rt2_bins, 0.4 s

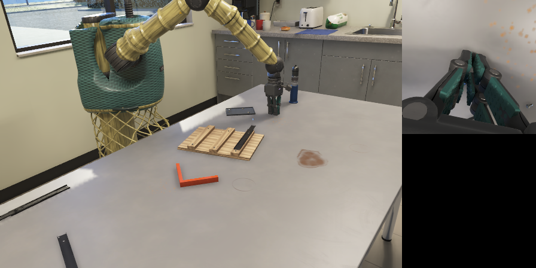R 832 -172 779, 2 -2 -100, -54 -84 1, 6. Base. Camera 831 -1717 1374, -22 88 -42, 98 21 -6

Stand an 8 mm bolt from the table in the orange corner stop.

0 127 128 131 128 128 128 255 128 128 128
